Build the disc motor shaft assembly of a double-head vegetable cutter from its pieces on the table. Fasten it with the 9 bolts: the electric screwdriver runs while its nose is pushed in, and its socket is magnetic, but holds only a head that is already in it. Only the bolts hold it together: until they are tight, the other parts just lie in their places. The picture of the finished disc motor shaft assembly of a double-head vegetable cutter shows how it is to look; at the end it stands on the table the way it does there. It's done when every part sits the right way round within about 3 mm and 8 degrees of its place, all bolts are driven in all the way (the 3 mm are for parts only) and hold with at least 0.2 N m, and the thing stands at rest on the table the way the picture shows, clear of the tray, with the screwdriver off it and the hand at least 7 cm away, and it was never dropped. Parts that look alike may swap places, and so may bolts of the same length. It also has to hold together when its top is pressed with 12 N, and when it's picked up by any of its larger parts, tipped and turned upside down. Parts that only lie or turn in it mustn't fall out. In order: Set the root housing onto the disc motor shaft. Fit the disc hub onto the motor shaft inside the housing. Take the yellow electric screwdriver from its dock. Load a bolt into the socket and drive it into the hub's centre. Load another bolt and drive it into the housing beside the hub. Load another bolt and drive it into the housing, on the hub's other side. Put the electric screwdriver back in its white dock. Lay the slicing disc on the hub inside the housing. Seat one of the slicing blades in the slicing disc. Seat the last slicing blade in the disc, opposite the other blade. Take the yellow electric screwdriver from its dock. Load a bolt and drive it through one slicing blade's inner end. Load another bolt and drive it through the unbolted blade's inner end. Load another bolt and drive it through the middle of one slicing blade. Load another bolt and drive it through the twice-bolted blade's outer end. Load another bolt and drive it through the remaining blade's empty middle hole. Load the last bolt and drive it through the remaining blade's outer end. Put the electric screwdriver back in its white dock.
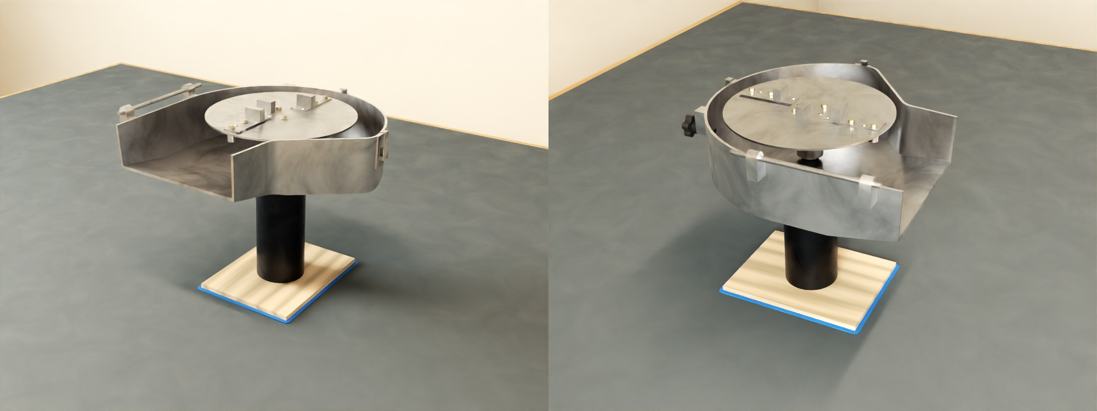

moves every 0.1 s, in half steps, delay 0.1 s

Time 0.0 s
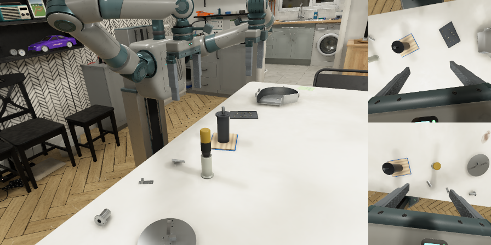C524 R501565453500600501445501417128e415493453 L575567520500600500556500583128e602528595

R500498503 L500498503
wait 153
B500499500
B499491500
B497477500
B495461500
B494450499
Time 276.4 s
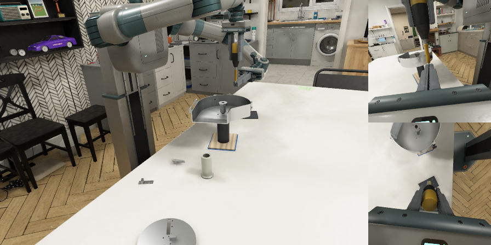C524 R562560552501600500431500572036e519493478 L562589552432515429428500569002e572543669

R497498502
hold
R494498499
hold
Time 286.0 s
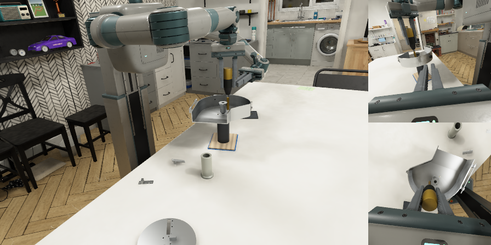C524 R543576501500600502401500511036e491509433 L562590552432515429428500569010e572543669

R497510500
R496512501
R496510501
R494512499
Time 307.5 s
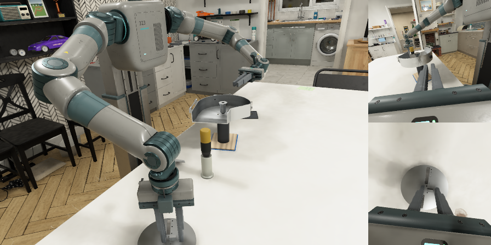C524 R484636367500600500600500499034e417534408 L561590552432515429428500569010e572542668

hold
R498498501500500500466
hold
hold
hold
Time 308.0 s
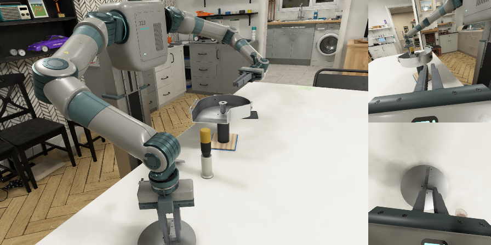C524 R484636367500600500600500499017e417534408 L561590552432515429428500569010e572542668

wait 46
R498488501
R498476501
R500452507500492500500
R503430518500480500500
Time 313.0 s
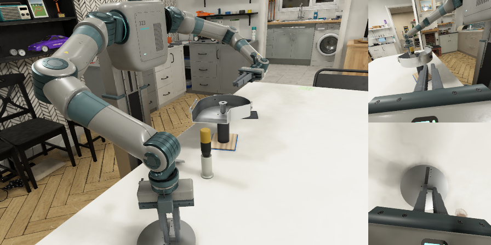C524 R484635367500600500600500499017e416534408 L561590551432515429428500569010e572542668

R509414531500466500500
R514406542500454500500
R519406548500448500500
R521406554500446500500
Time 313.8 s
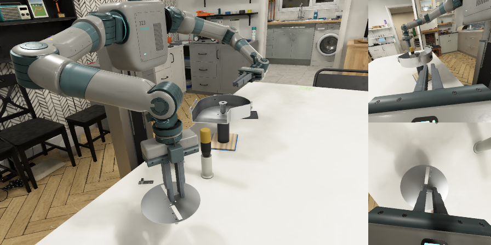C524 R489609380501600499590500544017e409523407 L561590551432515429428500569010e572542668

R528426579501446502500
R529432584500446500500
R530438585500446500500
R532442589500444500500
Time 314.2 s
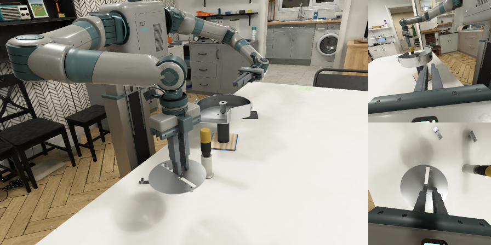C524 R493597392500600500572500569017e409518406 L561590552432515429428500569010e572542668

R534448590502446499500
R535454592501446502500
R533460593501446502500
R533464596500446500500
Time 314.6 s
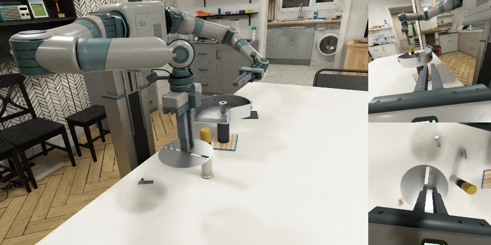C524 R499589407501600500548500588017e413516406 L561590552432515429428500569010e572542668

R534468597502444499500e550486500
R534470600502446499500
R535474602500446500500
R535480602500446500500
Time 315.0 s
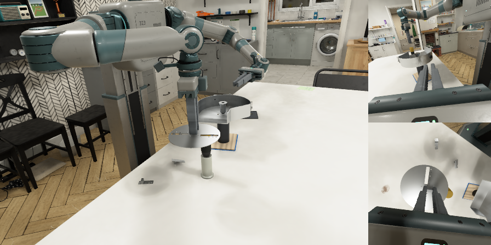C524 R505584422501600500518500598017e420514405 L561589552432515429428500569010e572542668

R536484600500444500500
R536486600502444499500
R536490600502446499500e578496511
R536490600500446500500
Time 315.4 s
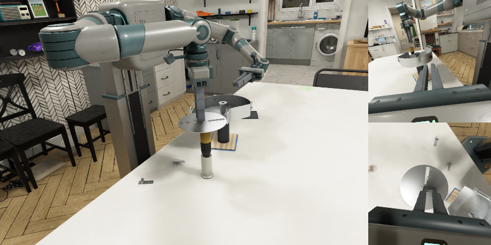C524 R511581439501600500487500599017e431514406 L561590552432515429428500569010e572542668

R535492602500446500500
R535494602500446500500
R533496603502446499500
R534498600502446499500
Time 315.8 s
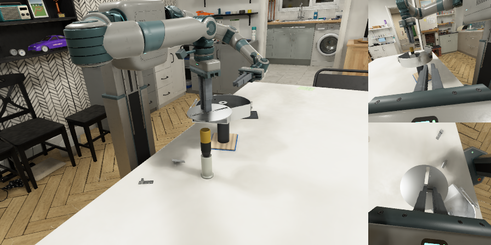C524 R517581455500600500457500591017e445513409 L561590552432515429428500569010e572542668

R534500600502444499500e591500531
R534502600500444500500
R534502600499446498500
R535500599499446498500
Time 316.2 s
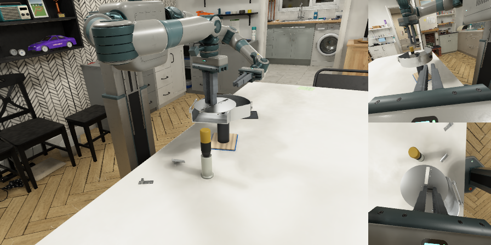C524 R523581471500600501432500573017e460514413 L561590552432515429428500569010e572543668

R535502599500446497500
R535504599502446499500
R533510593502450499500
R529518581500456500500
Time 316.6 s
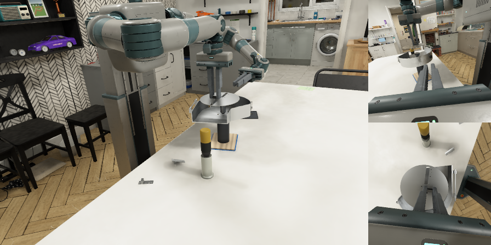C524 R528582486501600500415500552017e475514421 L562590552432515429428500569010e572543669

R521526557500468500500
R510530533
R501522512
R498512501
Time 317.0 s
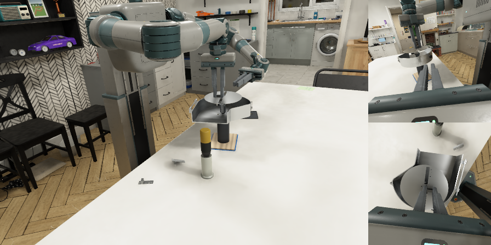C524 R533586499500600501404500530017e485517428 L562590552432515429428500569010e572543669

hold
hold
hold
hold
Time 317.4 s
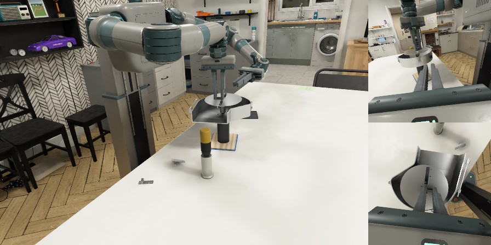C524 R533588499500600501404500529017e485518428 L561590552432515429428500569010e572543669

hold
R496496498500500497500
R496498498
R497506500
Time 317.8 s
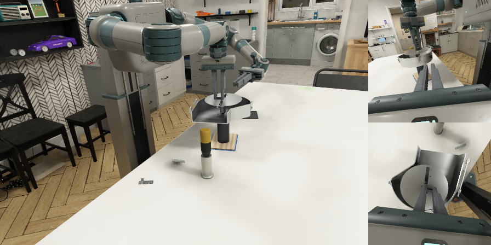C524 R534588499501600501404500529017e485518428 L562590552432515429428500569010e572543669

R496516501500498500500
R498520501
R499514498
R500506500
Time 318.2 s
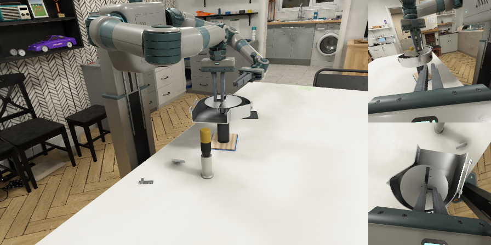C524 R534591499501600501404500528017e485520428 L562590552432515429428500569010e572543669

R496502501
hold
R494502502
R494502499
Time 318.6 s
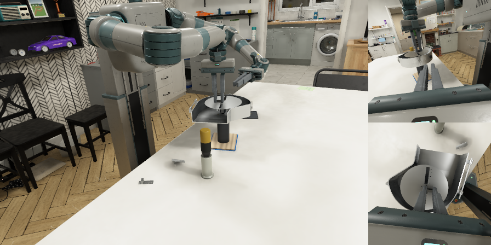C524 R533591499501600501404500528017e485521429 L561590552432515429428500569010e572543668

hold
R496502498500500500500
R499502498
hold
R497504500
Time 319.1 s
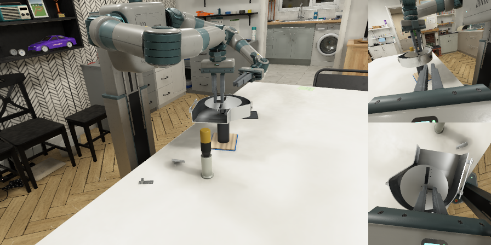C524 R533591499501600500404501528017e485521428 L561590552432515429428500569010e572543669

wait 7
R500502500
R502500499
hold
hold
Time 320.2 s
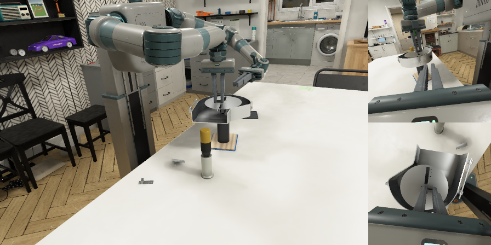C524 R533591499500600500404500528017e485521429 L561590552432515429428500569010e572543668

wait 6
R500500500
R496500501
R494500502
hold
hold
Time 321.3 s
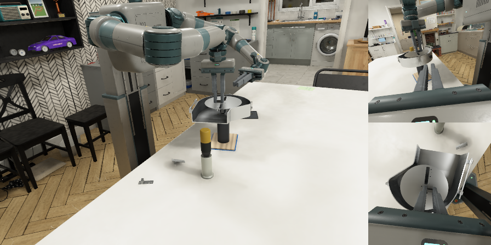C524 R533591499501600500404501528017e485521429 L562590552432515429428500569010e572543668

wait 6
R496500501
R497498500
R497500500501500502515
R497498500500500500513
hold
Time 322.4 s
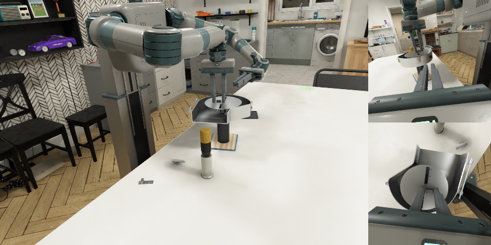C524 R533591499500600500404500529032e485521429 L561590552432515429428500569010e572543669

hold
R497492500
R497478500
R497456500
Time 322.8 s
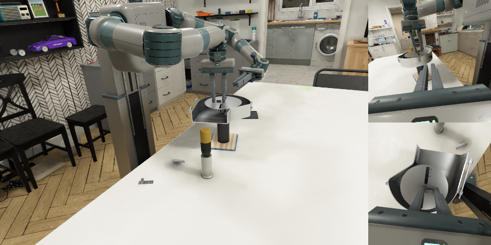C524 R533591499501600500404501529030e485521429 L562590552432515429428500569010e572543669

R497432500
R496432501
R496452501
hold
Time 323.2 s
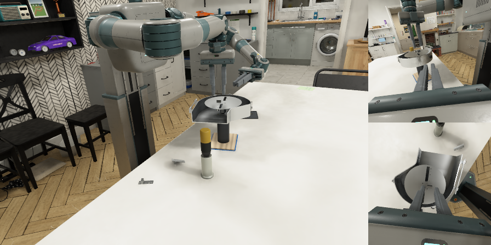C524 R533582499501600500404501529030e485515428 L561590552432515429428500569010e572543669

hold
hold
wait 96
R497496500
R487480500500490500500
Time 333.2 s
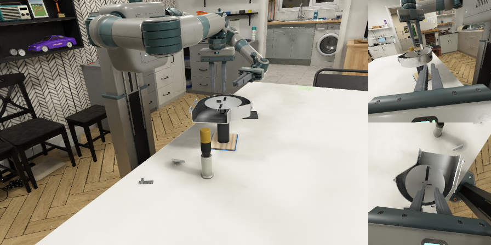C524 R533580499501600500404501529030e486514428 L562590552432515429428500569010e572543669

R476456501500478500500
R457428503500462500500
R440406503500448500500
R423398501500440500500
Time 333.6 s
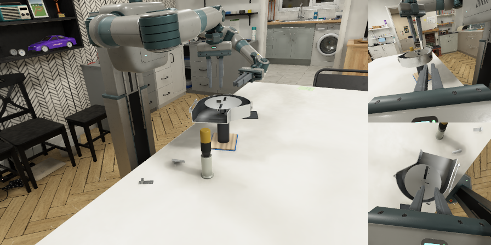C524 R529573499501600500401501516030e484510428 L562590552432515429428500569010e572543669

R411402495501436502500e456438476
R398432482501434502500
R390466471500432503500
R390510458500432503500
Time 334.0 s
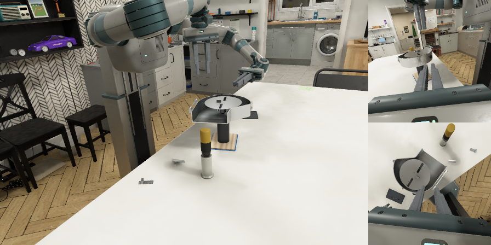C524 R515559498501600501402502480030e478501424 L561590552432515429428500569010e572543669

R397544451500432503504
R410574445500434503500
R423594445501434502497e406580456
R437606447500436500500
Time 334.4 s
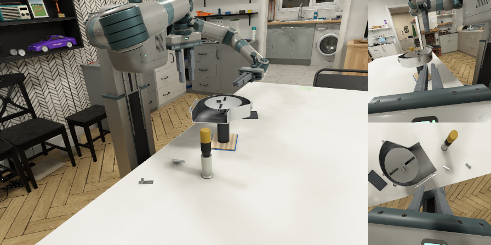C524 R500566490501600501417501445034e464506415 L561590552432515429428500569010e572543669

R448614449500436500500
R460618450498436501500
R467620450498436501500e415578484
R472622451498436501500
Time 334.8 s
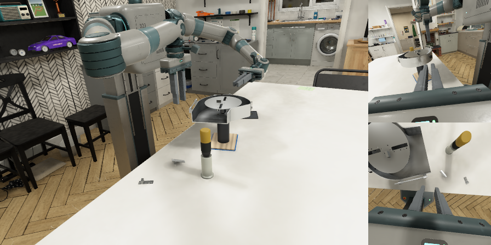C524 R492585482500600501442501419032e449521410 L561590552432515429428500569010e572543669

R478622449499436498500
R484626449499436498500
R492624446499436498500
R498624444499436498500
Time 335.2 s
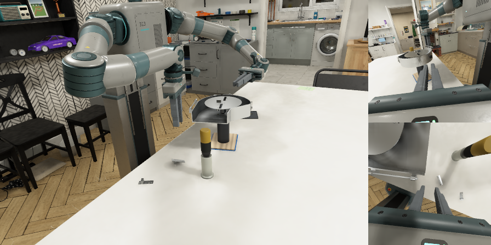C524 R489605474499600501474501403032e436532409 L561590552432515429428500569010e572543668

R505620444499436498500e464532502
R508604448499444498500
R508584458499454498500
R507552472499470498500
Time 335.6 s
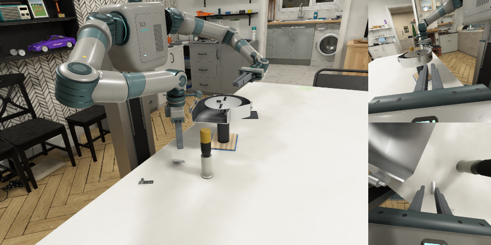C524 R490624465499600501508501400032e429538409 L561590552432515429428500569010e572543668

R502528486
hold
hold
hold
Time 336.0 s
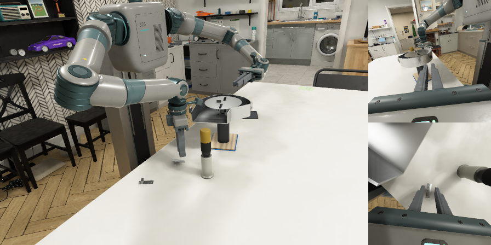C524 R490629462500600500518501402032e428540409 L561590552432515429428500569010e572543668

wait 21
R498500501
R496520501
R491542502500498500500
R488552501
